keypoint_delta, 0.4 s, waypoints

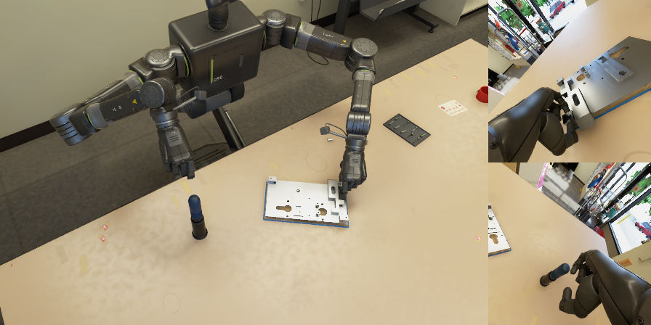R -158 821 657, 0 100 0, 39 -1 -92, 16, tips 17 25 106, 17 69 108, 6 43 74, -10 40 66, -21 39 60. L 321 1038 757, -6 100 -5, 6 5 100, 6, tips 17 -32 106, 19 -60 108, 6 -45 63, -10 -43 56, -22 -41 51. Base. Camera 1057, 0 77 64, 100 0 0

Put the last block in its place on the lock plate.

R500500500502500496498500504t500500500i500501500m500500500r500500499l500500500 L500500500499500505499500496t500501500i500499500m500500500r500500500l500500500 B500500500
